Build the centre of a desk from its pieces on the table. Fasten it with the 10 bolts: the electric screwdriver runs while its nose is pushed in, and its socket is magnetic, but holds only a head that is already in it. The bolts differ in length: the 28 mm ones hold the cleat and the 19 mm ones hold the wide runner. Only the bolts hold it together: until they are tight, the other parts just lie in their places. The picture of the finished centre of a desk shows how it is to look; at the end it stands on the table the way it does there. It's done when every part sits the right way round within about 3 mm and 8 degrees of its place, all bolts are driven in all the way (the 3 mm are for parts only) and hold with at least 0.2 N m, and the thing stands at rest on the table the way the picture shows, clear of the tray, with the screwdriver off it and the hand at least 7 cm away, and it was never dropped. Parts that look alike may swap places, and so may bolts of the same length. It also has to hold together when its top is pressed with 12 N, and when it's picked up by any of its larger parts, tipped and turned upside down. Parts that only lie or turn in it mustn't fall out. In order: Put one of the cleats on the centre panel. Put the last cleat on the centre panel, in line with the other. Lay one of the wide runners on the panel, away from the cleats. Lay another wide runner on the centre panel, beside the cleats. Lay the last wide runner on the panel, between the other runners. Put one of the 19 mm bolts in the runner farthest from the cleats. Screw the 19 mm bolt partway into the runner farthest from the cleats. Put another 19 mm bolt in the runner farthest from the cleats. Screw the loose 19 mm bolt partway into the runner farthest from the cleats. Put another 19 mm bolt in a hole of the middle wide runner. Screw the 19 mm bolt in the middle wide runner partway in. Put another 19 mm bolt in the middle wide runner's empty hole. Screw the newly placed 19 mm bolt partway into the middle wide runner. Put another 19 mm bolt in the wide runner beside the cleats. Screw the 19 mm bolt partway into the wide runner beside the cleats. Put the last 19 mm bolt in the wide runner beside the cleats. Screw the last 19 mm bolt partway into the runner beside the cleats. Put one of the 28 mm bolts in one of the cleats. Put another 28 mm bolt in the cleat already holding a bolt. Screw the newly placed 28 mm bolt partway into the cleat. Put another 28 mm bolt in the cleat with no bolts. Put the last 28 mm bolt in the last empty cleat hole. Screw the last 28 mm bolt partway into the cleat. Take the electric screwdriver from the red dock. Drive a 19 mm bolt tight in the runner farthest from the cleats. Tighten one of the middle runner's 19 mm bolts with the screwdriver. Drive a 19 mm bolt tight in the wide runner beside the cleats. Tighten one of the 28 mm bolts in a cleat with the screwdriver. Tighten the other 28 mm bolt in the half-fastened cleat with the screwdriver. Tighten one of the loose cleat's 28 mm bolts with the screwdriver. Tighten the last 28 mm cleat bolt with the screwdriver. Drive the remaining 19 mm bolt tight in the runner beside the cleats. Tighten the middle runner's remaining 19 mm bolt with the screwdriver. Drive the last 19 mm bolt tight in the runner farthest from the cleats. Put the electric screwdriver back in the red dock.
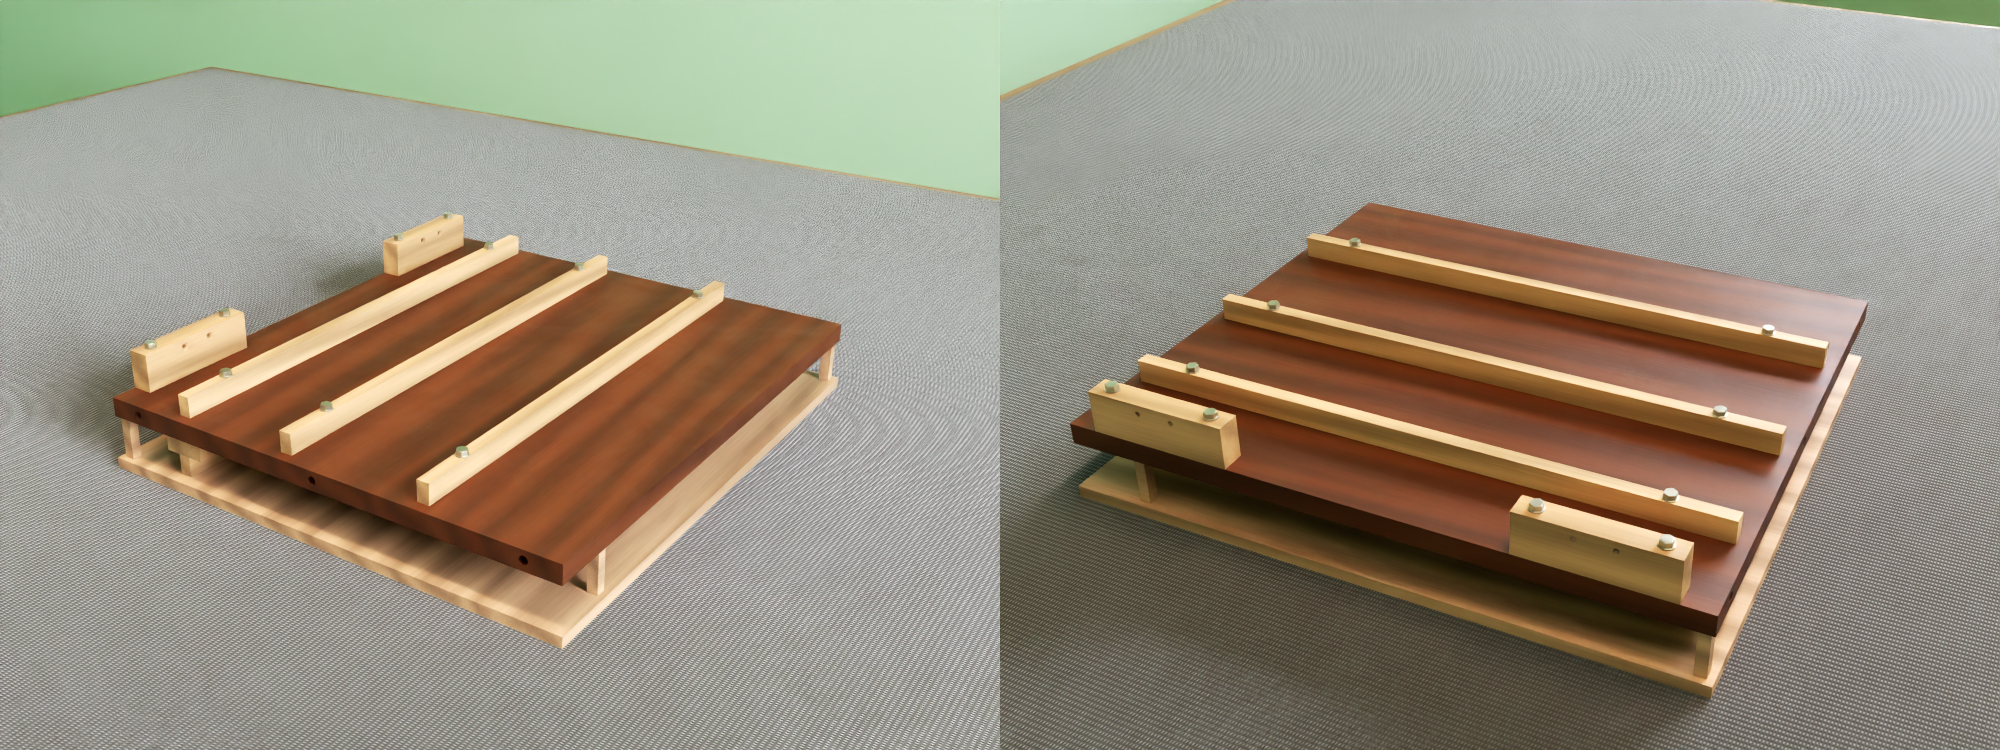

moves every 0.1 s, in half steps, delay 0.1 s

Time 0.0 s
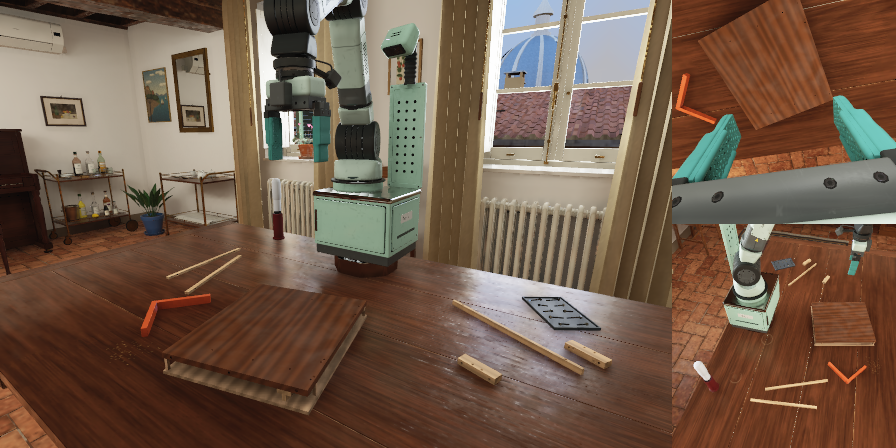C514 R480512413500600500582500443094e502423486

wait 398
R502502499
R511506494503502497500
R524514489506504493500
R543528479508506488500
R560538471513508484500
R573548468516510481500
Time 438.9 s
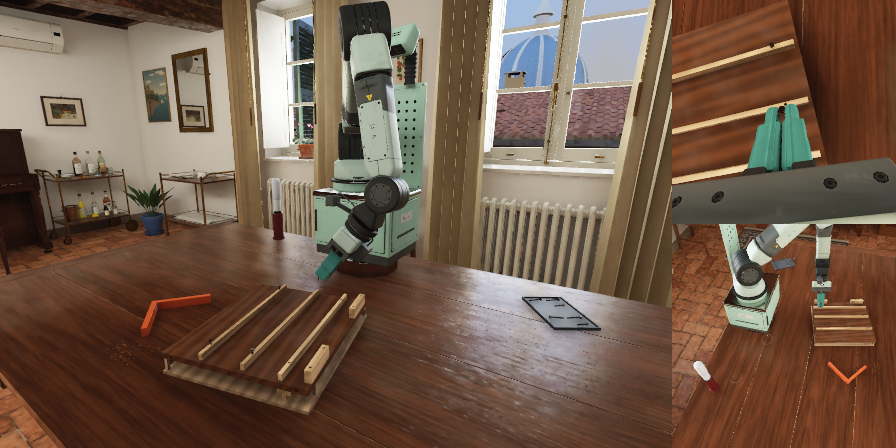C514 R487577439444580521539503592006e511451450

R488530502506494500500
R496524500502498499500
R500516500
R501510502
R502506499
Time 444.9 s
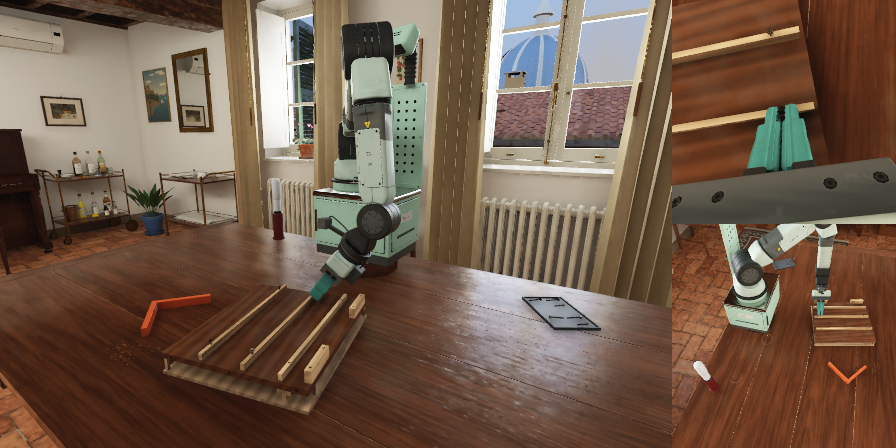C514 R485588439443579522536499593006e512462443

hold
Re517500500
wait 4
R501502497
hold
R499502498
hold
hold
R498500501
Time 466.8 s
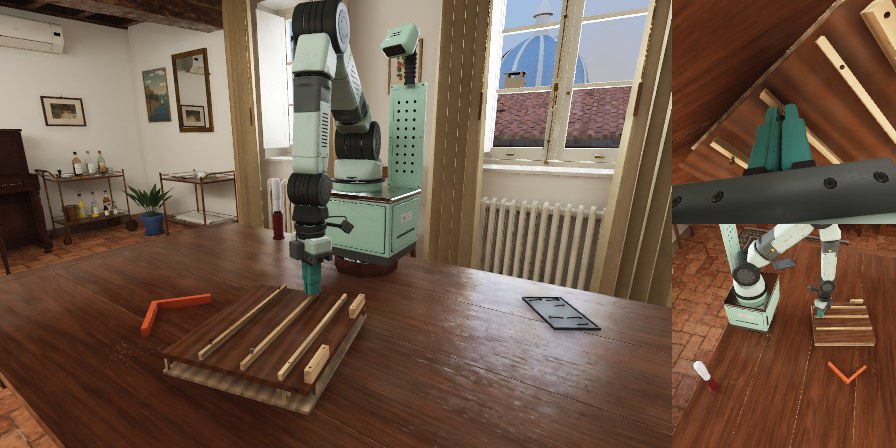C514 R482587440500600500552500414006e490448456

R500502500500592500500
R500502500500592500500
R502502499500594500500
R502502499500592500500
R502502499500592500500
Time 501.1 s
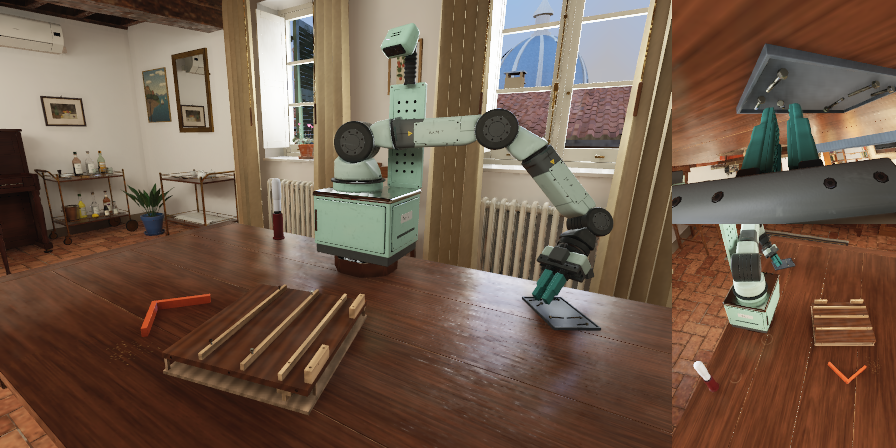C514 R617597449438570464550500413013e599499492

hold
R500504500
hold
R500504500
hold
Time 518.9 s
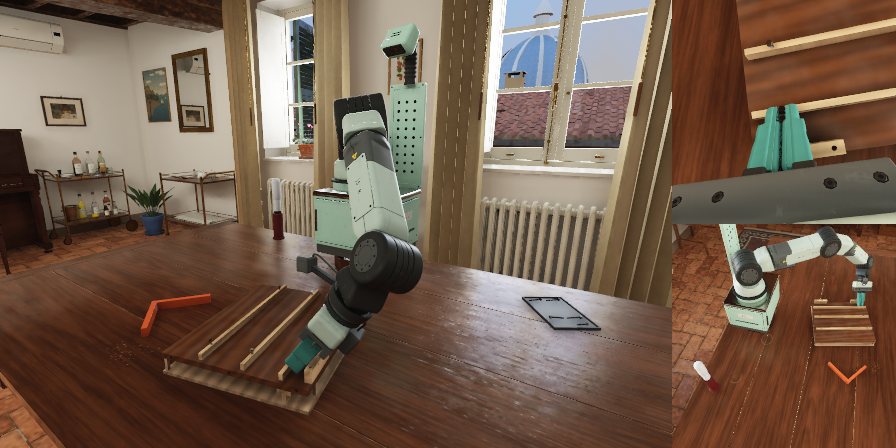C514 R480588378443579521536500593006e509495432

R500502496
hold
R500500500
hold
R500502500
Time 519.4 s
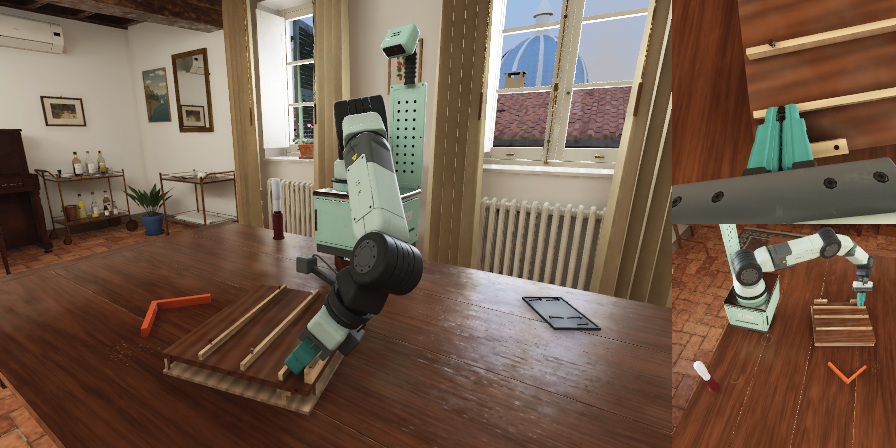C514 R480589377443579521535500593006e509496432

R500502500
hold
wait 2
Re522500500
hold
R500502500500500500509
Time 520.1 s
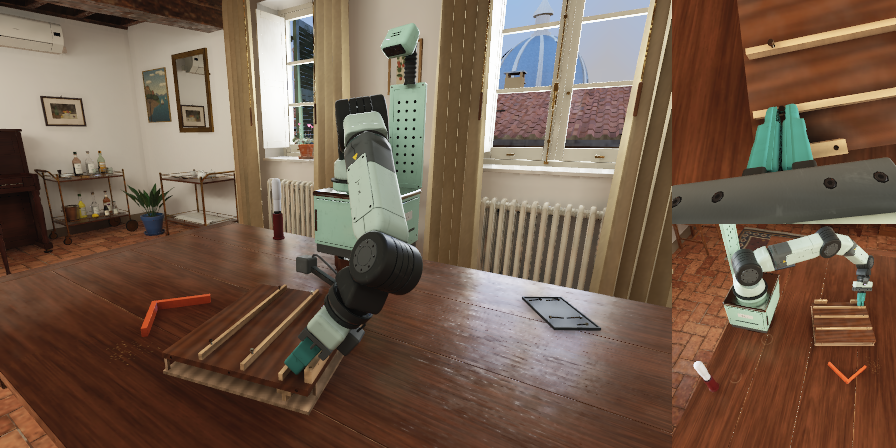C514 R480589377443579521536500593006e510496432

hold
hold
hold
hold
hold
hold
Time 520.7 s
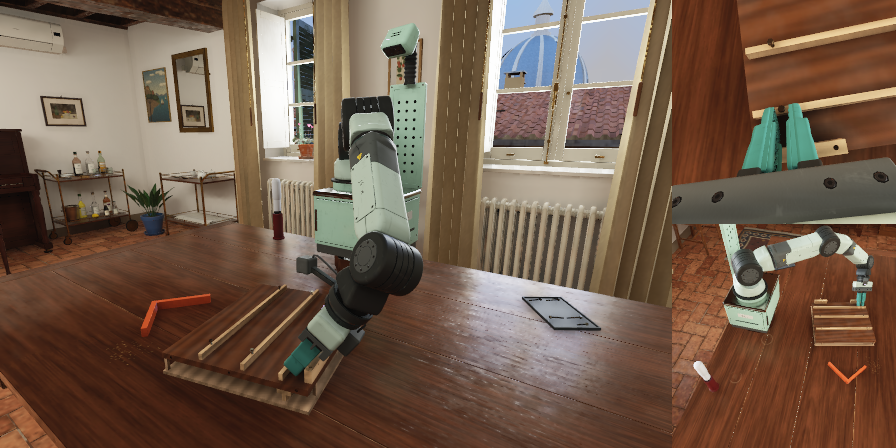C514 R480589377443579521536500593015e511496432

hold
hold
hold
hold
hold
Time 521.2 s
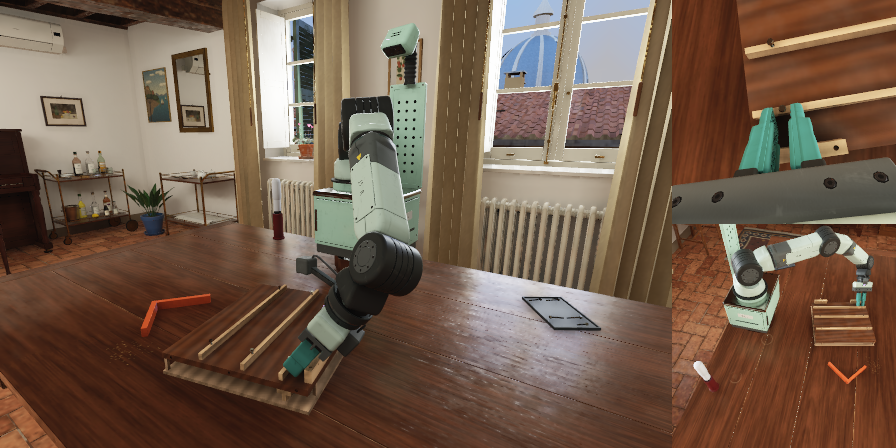C514 R480589377443579521536500593015e511496432

hold
hold
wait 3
R500498500499500498504
R500496500499500496500
R500494500496500489500
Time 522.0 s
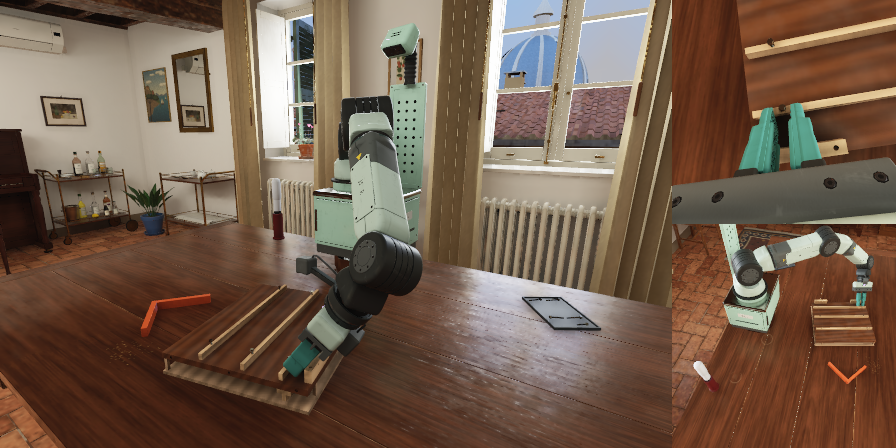C514 R480589377443580521536500593015e511496432

R500494500492500479500
R500494500489500472500
R502494499489500470500
R500494500490500468500
R498496501490500468503
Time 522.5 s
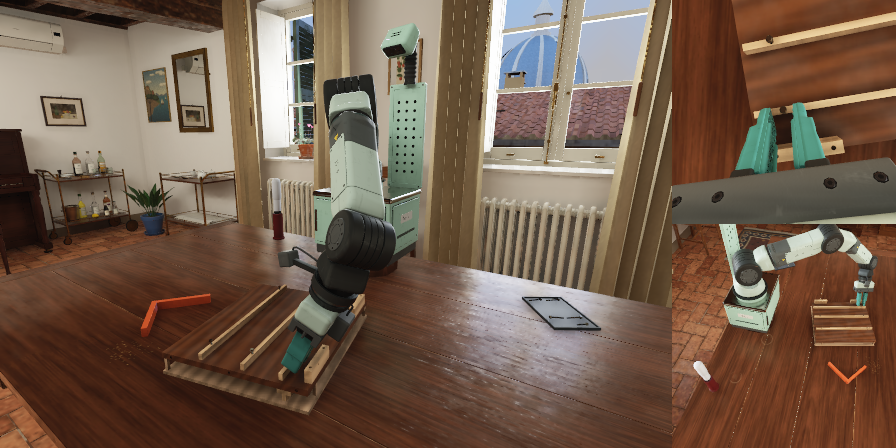C514 R480587377460590515536501593019e503486434

R496496501488500468500
R494498502487500466500
R493498503488500468500
R494500502489500472494
R496498500491500478500
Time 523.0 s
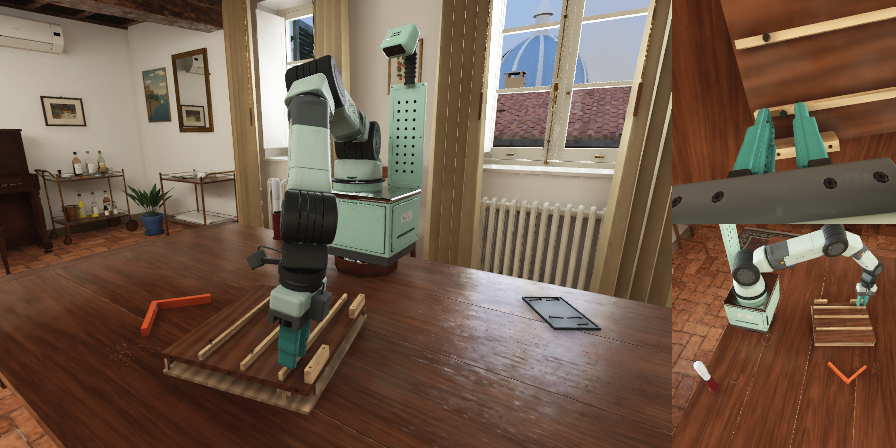C514 R479586378488599504535501594022e486478440

R497500499495500487500
R498502501498500494500
R499504503
R499502503500486500500
R500502500500458500500
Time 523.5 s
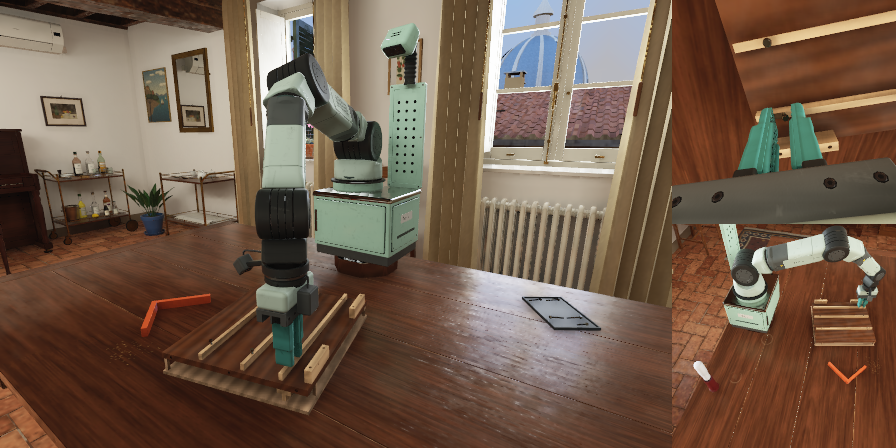C514 R478587378499600499536501593016e478478443

R500500500500438500500
R502500499500430500500
R500500500500446500500
R500500500500474500500
R500500500
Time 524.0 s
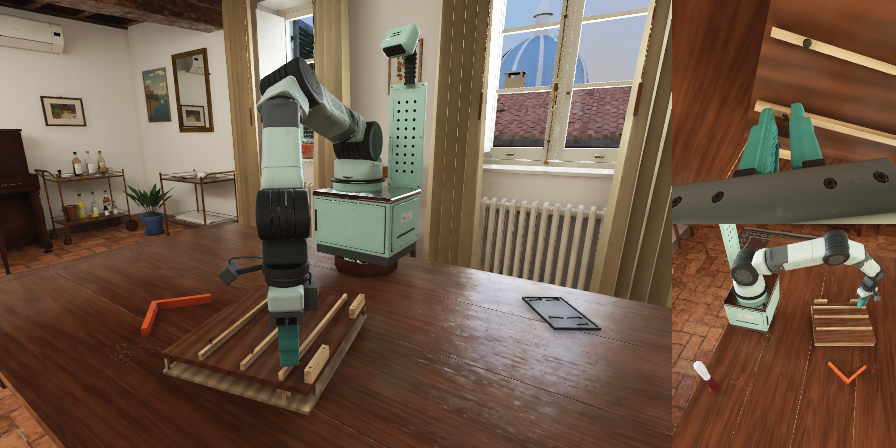C514 R478587378500600499487501599016e475480444

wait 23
R500500500500500500483
hold
hold
hold
hold
hold
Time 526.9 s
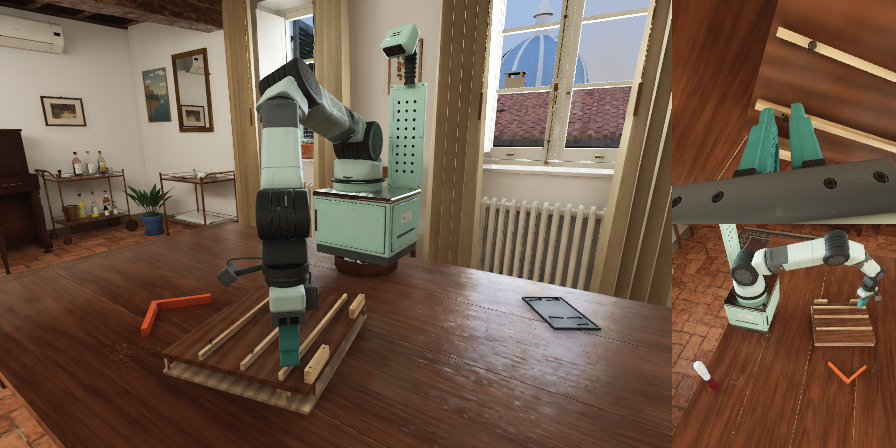C514 R478587378500600499484501599016e474480444

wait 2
R500502500
hold
R500504500
hold
R500502500
hold
R500502500500518500500
R500502500500556500500
R500502500500584500500
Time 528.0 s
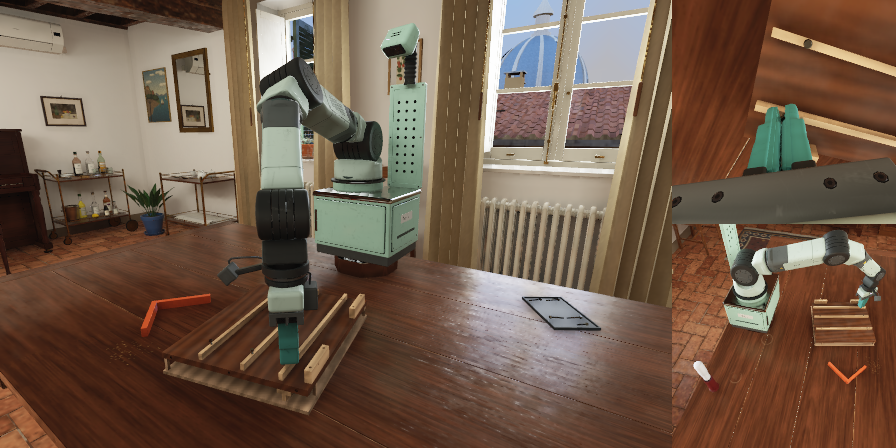C514 R478587378500600499495501600006e475479444

R500502500500592500500
R500504500500596500500
R500504500502594499500
R500502500502594499500
R500502500501594502500
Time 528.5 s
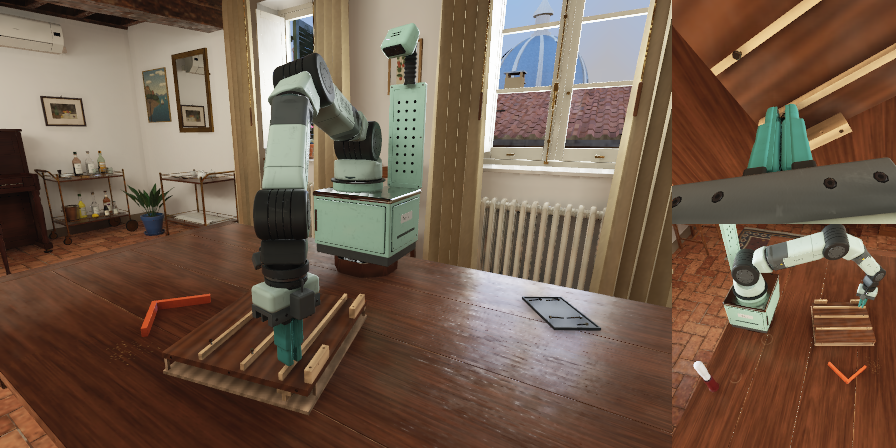C514 R478587378500600500574500568006e481477442

R500502500501594502500
R498502501500596500500
R498504501500594500500
R498502501500592500500
R500502500502594499500
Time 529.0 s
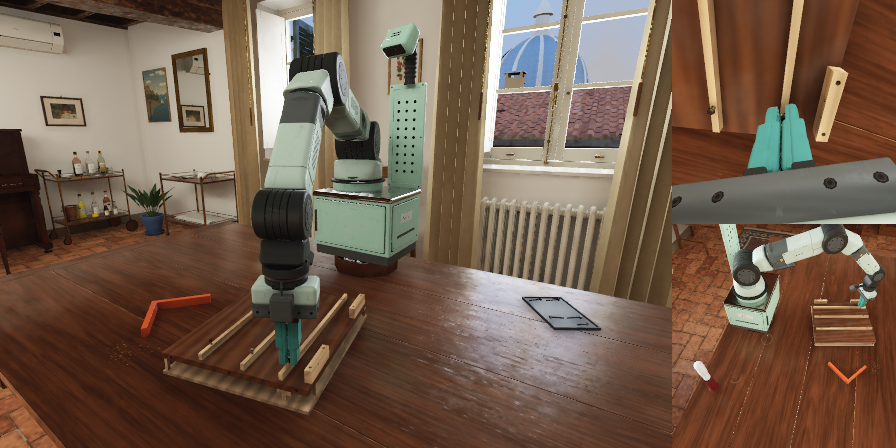C514 R478587378500600500599500485006e489476440

R501502502502594499500
R501502502501594502500
R501502502501594502500
R501504502502594499500
R501504502502594499500
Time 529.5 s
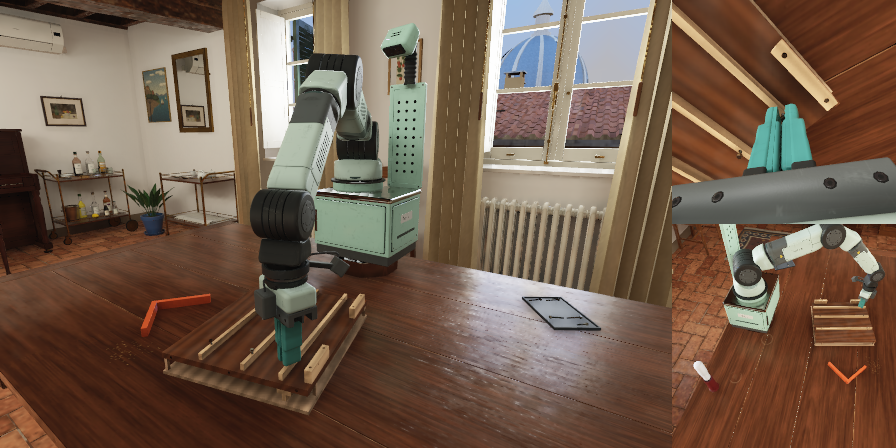C514 R478587378500600500551500414006e496476438

R501502502500594500500
R501502502500594500500
R501502502500594500500
R503504501502594499500
R503504501502594499500
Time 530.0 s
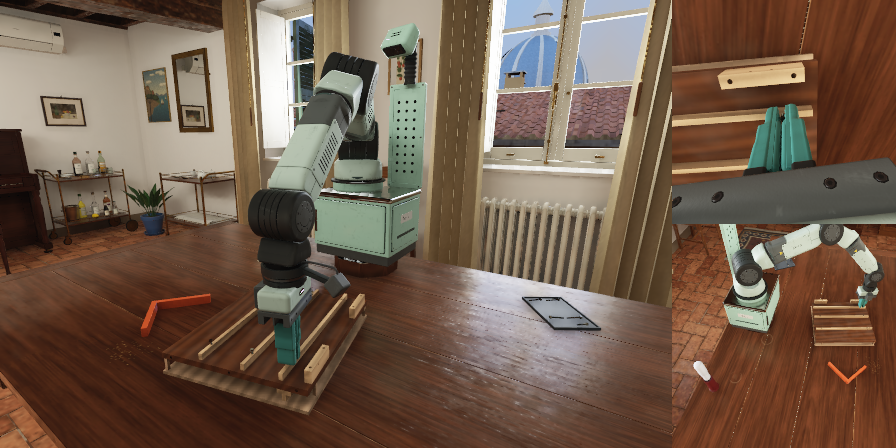C514 R477587378500600500474500403006e503477437

R503502501500596500500
R502502499500594500500
R502502499502594499500
R502502499500594500500
R502502499500594500500
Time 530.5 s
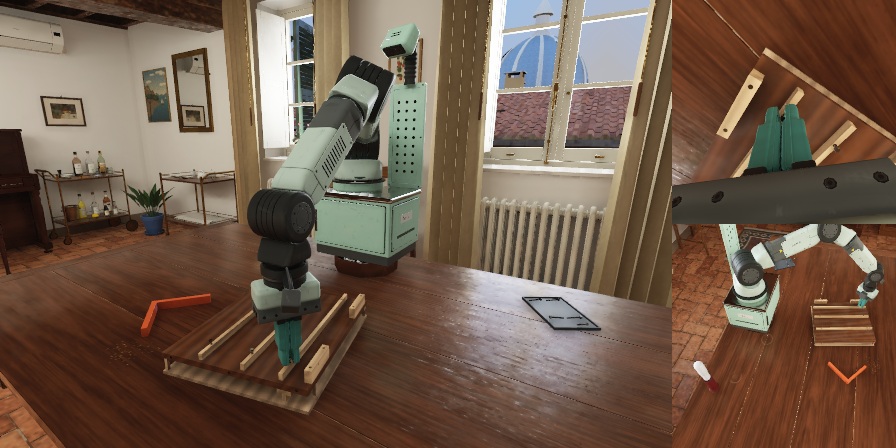C514 R478587378501600500405501469006e510480435

R502502499500592500500
R502502499500586500500
R502502499498554501500
R502502499500520500500
hold
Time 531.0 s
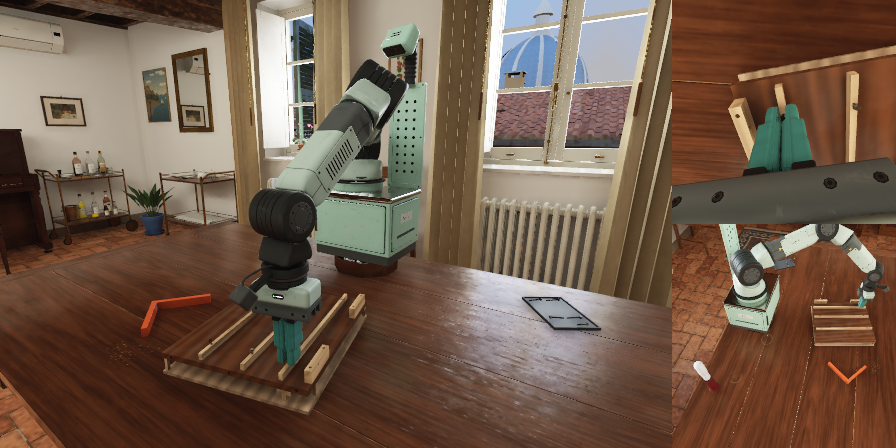C514 R478587378500600499407500536006e515483435

hold
hold
hold
R502502499499498498515
R502502499499498498511
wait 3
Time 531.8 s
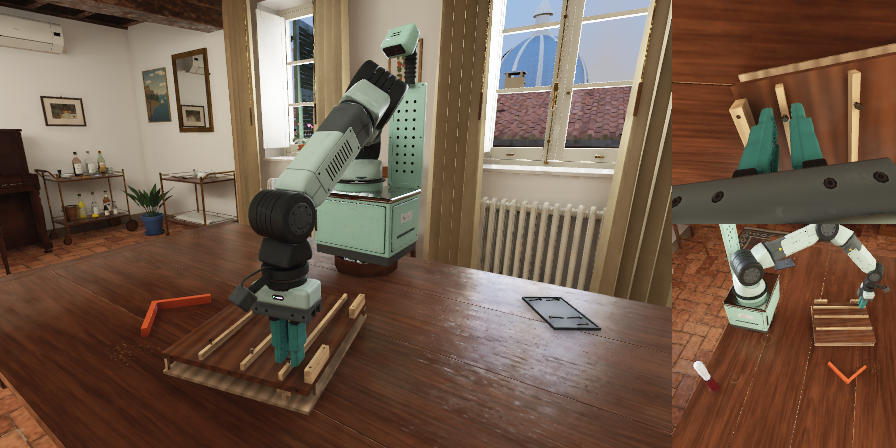C514 R478587378501600500407501536017e515483434

R498500501500472500500
R498500501500432500500
R499498498498406501500
R500498500498400501500
R501500502500398500500
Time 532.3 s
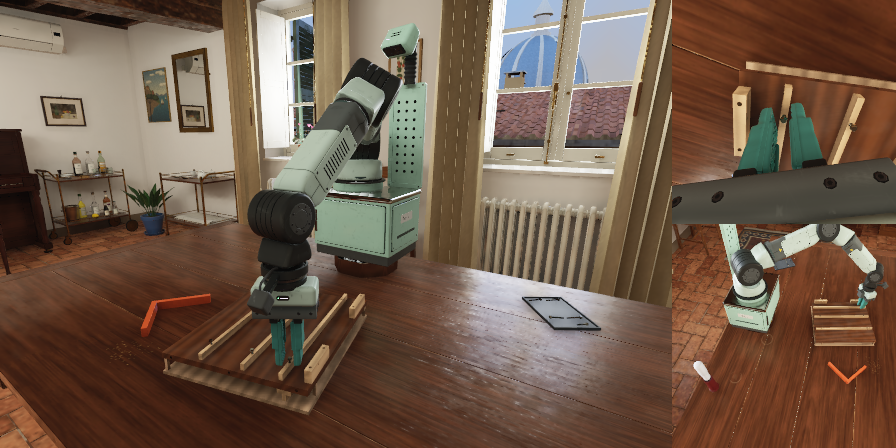C514 R478587378501600499400501494017e512481435

R500500500500396500500
R501498497500398500500
R500500500500398500500
R500500500500400500500
R500500500500400500500
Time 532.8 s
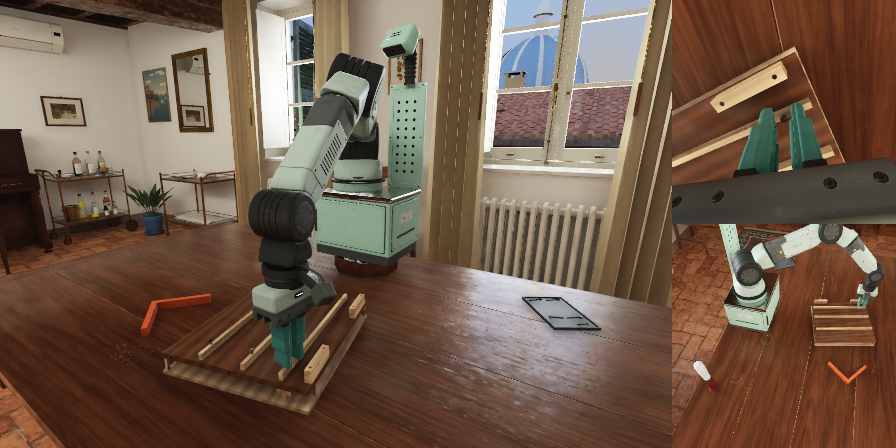C514 R478587378501600500448500414017e505478436

R500500500500398500500
R500500500500400500500
R500500500500398500500
R500500500500400500500
R500500500500398500500
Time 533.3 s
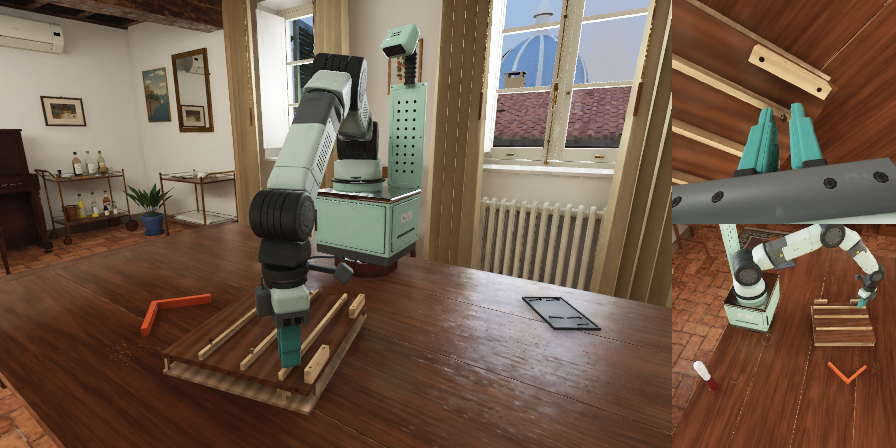C514 R478587378500600500540500408017e497476438

R500500500500398500500
R500500500500398500500
R500500500500400500500
R500500500500398500500
R500500500500400500500
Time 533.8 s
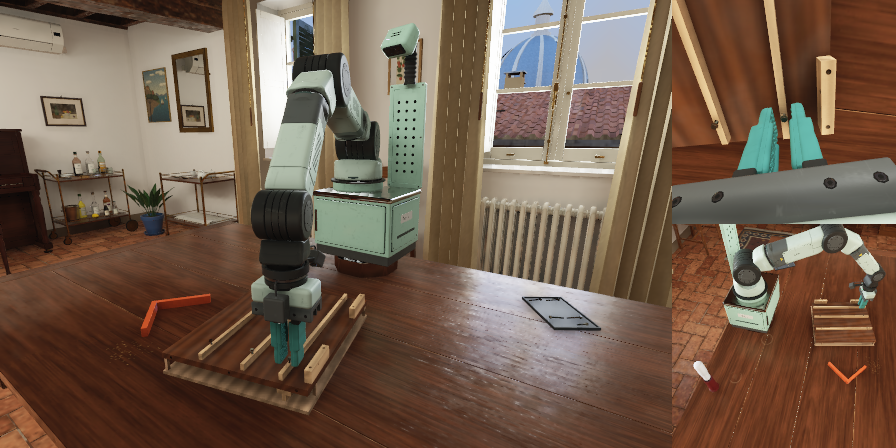C514 R478587378500600500598500481017e489476440

R500500500500400500500
R500500500500398500500
R500500500500400500500
R500500500500400500500
R500500500500398500500
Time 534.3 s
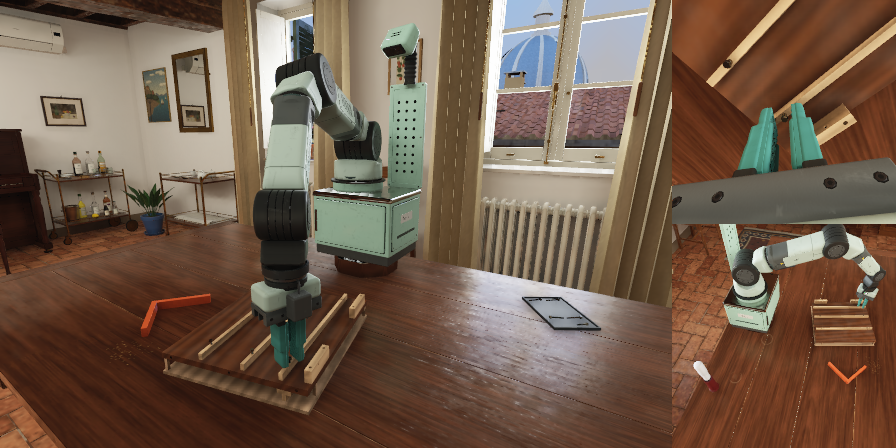C514 R478587378500600500573500568017e482477442

R500500500500400500500
R500500500500400500500
R502500499500398500500
R500500500498398501500
R500500500498400501500
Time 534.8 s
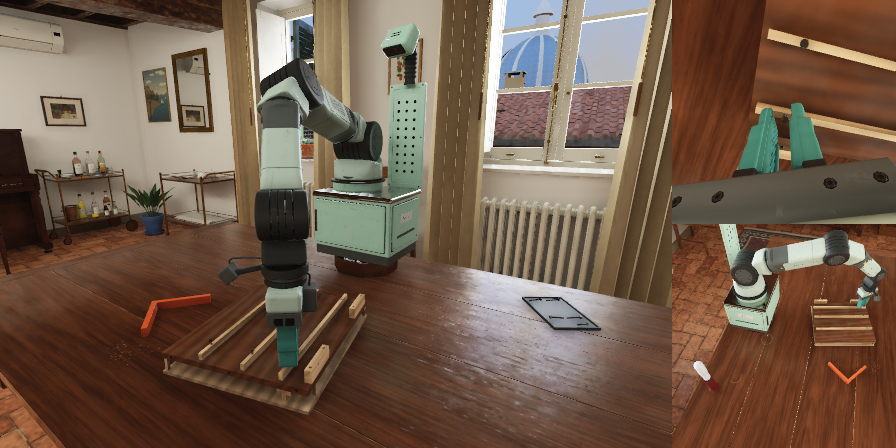C514 R478587378500600500485500599017e474480444

R500500500500424500500
R500500500500466500500
hold
hold
hold
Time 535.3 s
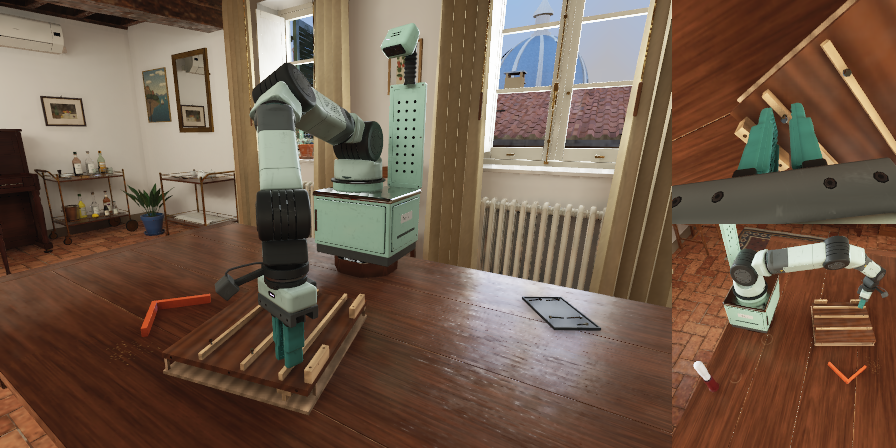C514 R478587378500600499437501577017e471482445

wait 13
R501500502
hold
hold
hold
hold
hold
hold
hold
hold
R500500500500500500483
hold
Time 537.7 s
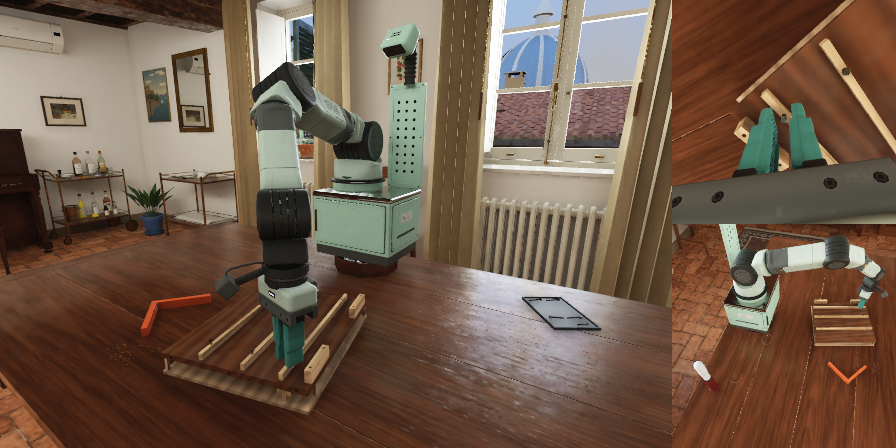C514 R478587378500600499437501578017e471482445

hold
hold
R500502500
hold
R500504500
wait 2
R500502500
R500502500500518500500
R500502500500554500500
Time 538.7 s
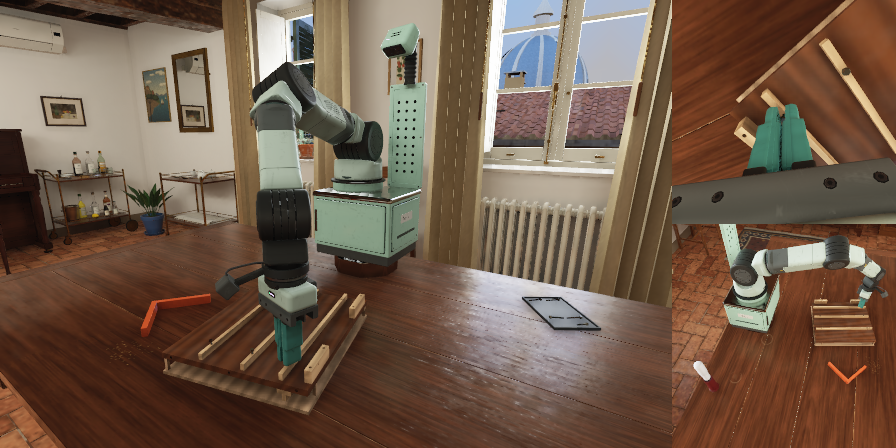C514 R478587378500600499438501579006e471482445

R500502500500582500500
R500502500500592500500
R500502500500592500500
R500502500500592500500
R500502500500594500500
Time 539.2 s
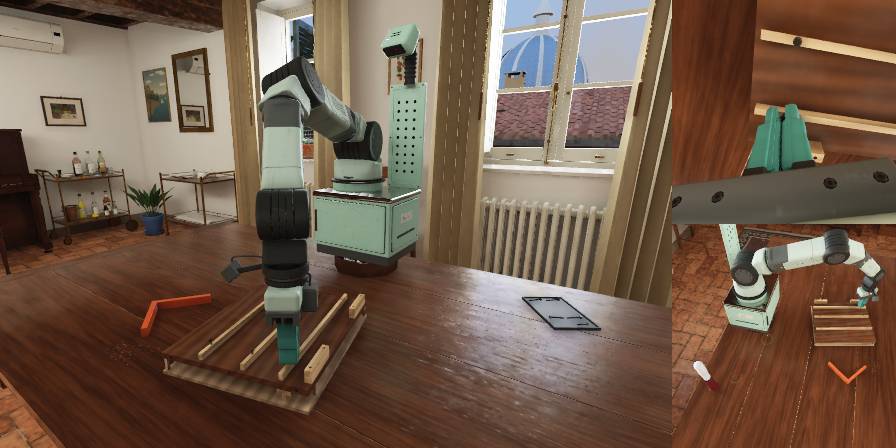C514 R478587378500600499511501599006e476479444

R500502500502594499500
R500502500502592499500
R500502500500592500500
R500502500501594502500
R500502500501594502500
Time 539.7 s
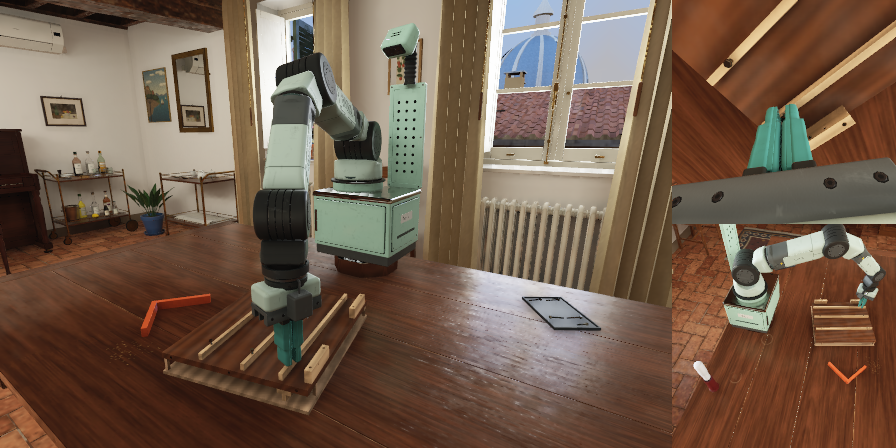C514 R478587378500600500583501555006e482477442

R500502500500592500500
R500504500500592500500
R500502500500594500500
R500502500500594500500
R500502500500590500500
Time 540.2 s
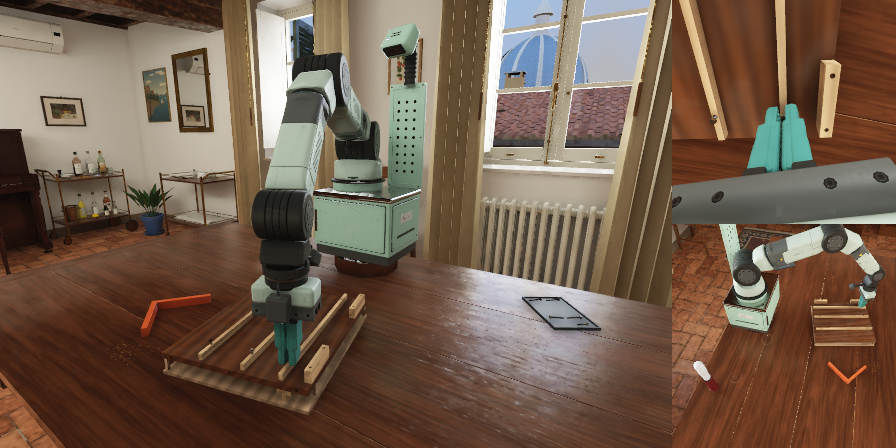C514 R478587378500600500596500471006e490476439

R500502500500592500500
R500502500500594500500
R500502500500594500500
R500502500500592500500
R500502500500590500500
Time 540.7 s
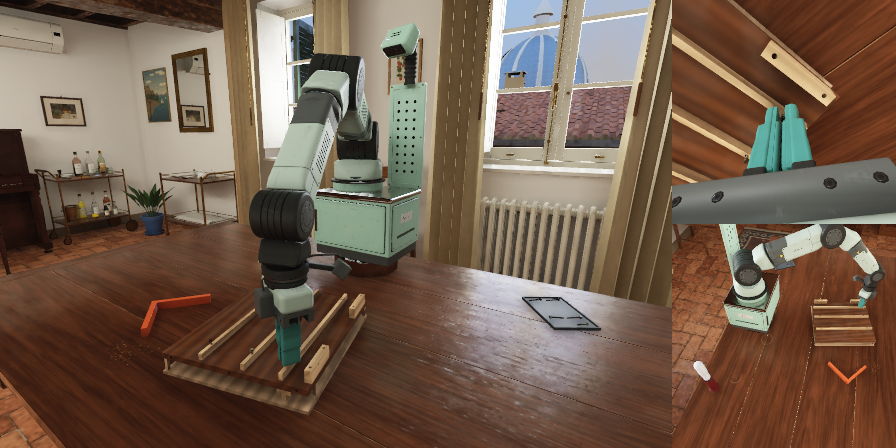C514 R478587378500600500540500408006e497476438

R500502500500592500500
R500502500500592500500
R500502500500592500500
R500502500500594500500
R500502500500590500500
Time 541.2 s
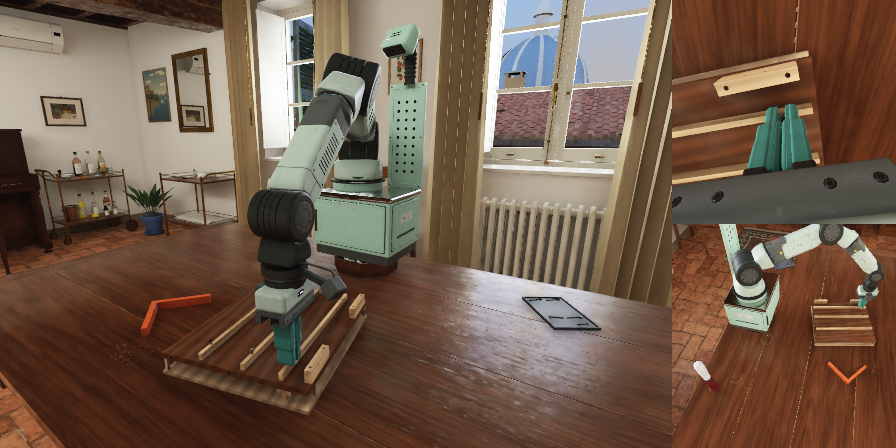C514 R477587378501600500456500410006e504478436

R500502500500592500500
R502502499500592500500
R502502499500592500500
R502502499500592500500
R502502499500592500500
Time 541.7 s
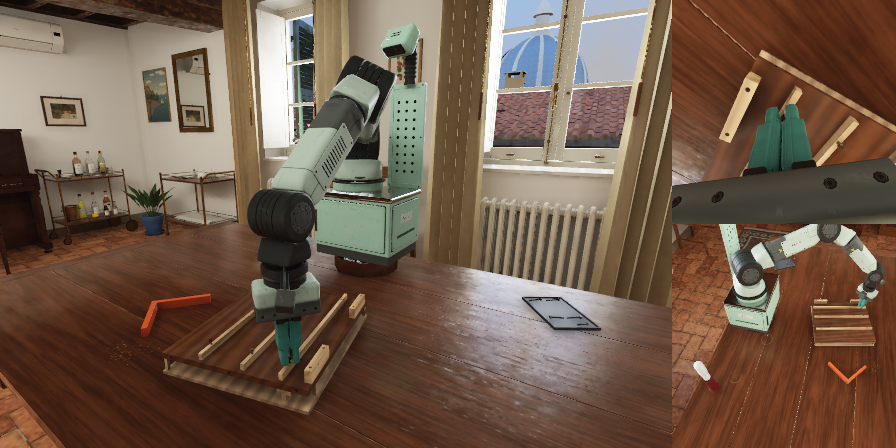C514 R478587378501600500403501476006e510480435

R502502499500594500500
R502502499500574500500
R502502499500536500500
R502502499500510500500
hold
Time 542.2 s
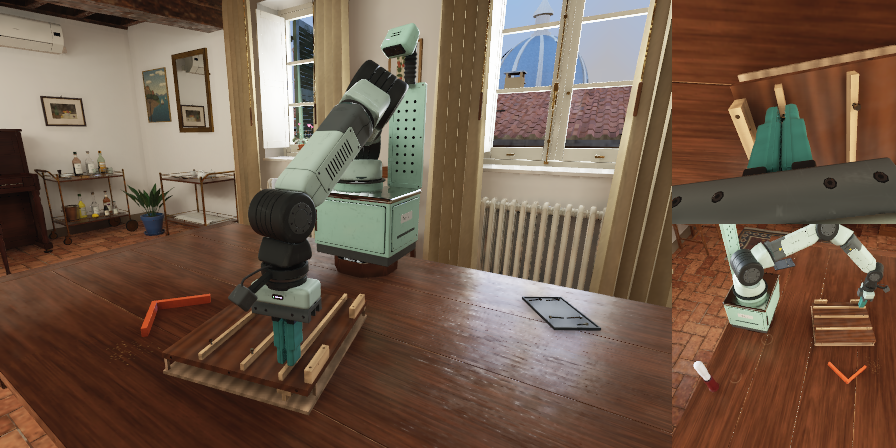C514 R478587378500600500407500536006e515483434

hold
hold
R500502500500498500514
R500502500500498500511
hold
hold
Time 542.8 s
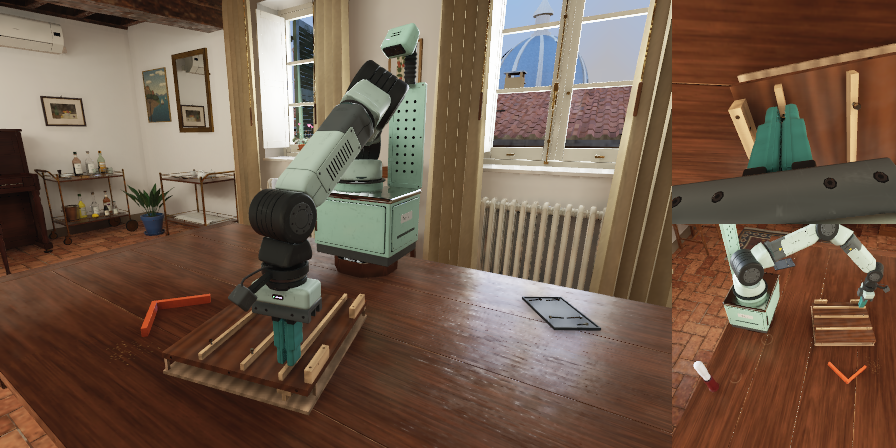C514 R478587378500600500407500536008e515483434

hold
hold
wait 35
R500496500500496500500
R500492500500490500500
R500484500500480500500
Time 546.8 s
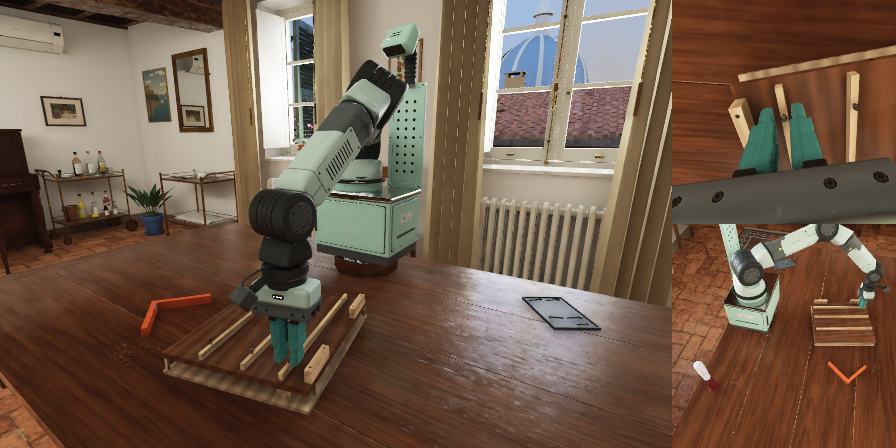C514 R478587378500600500406500534017e515483434

R504476500499472498500
R519468499499468498500
R536464504499464498500
R562468504500468496500
R580474508500472494505
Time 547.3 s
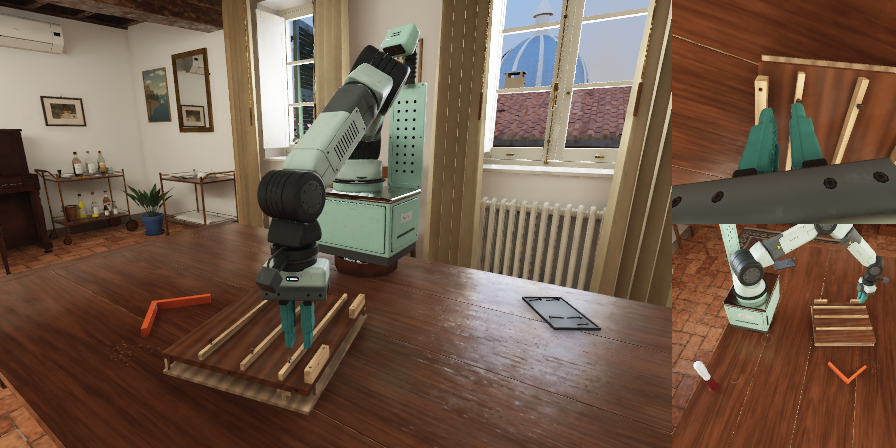C514 R483579378502600499400502506017e516476437

R593482509499470492500
R599486512499468492500
R604486514499468492497
R603486517499468492500
R601488517499468492500
